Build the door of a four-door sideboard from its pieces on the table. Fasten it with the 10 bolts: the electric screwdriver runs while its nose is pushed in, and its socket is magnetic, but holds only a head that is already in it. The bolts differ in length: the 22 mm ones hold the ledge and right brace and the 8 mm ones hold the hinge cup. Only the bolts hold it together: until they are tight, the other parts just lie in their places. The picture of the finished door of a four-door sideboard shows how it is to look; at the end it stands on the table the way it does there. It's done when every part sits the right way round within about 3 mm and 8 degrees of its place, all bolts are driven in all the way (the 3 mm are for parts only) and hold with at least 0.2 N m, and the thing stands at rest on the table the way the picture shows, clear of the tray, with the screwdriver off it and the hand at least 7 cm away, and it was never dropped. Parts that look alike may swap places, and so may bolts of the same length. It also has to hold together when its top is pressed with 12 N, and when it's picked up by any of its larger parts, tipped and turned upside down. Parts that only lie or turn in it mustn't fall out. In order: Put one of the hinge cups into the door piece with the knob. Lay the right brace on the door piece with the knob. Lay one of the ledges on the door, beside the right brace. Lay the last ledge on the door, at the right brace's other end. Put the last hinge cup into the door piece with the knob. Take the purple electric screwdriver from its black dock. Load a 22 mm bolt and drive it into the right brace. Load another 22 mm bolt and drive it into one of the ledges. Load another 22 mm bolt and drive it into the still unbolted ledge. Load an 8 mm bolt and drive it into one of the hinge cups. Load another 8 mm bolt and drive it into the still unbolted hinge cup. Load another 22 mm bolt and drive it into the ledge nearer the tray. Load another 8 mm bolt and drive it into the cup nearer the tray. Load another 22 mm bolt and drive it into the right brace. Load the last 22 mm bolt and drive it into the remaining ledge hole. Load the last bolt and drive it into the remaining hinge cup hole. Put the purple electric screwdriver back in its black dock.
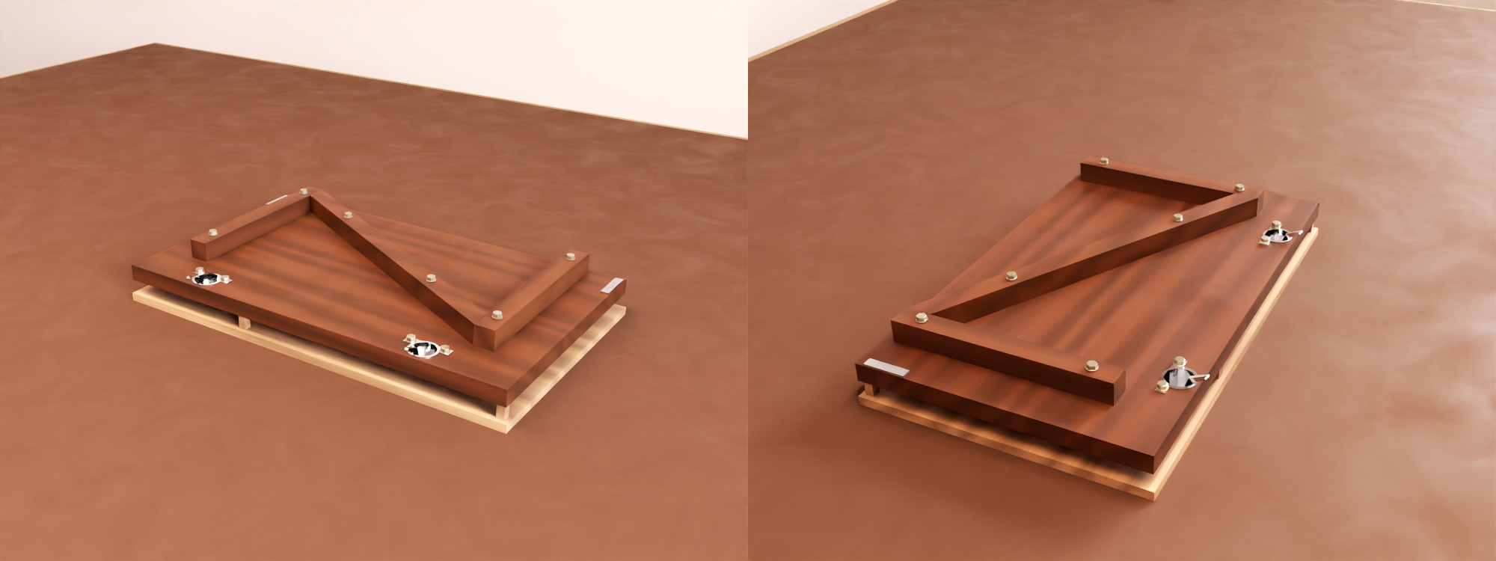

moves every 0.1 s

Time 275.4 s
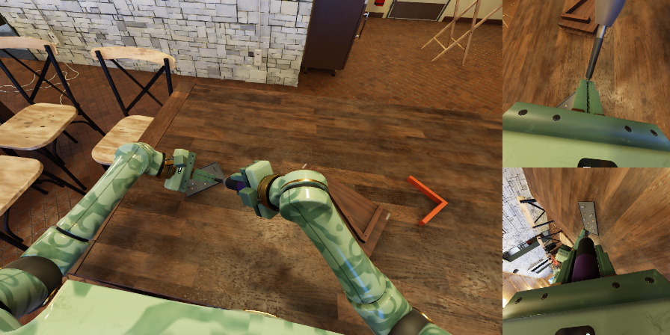C553 R486612319446565553535575443033e559614244 L466639338574565516474550417002e398605261

L501500500
L499502501
hold
L500500500499501501500
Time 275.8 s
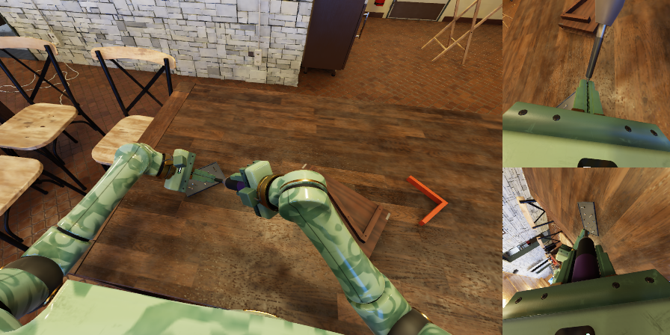C553 R486612320446565553535575443033e559614244 L466640338575564516474550418002e399605261

L501499499497504503500
L501498499494507506500
L501499499492510508500
L501499500491511509500
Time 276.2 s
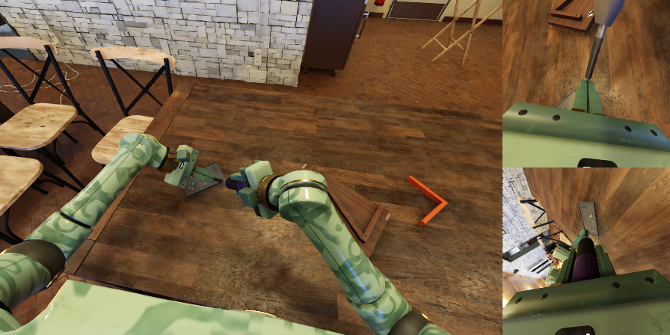C553 R486612320446565553535575443033e559614244 L466640338570571504463541417002e398602269

L500499500490512510500
L500498499490512510500
hold
L501498499501500500500
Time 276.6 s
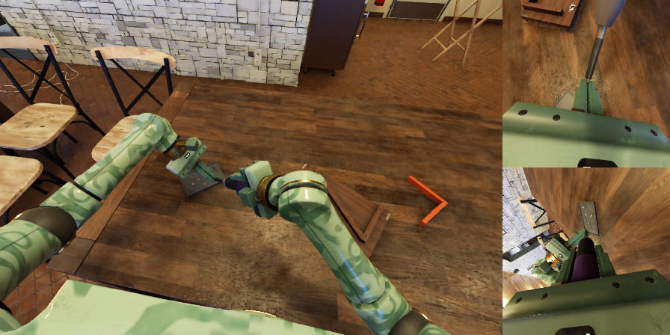C553 R486612319445565553534575444033e559615244 L466640337560578485446525420002e401596281

R500499499500500500500 L501498498
L501497498501499498500
hold
hold
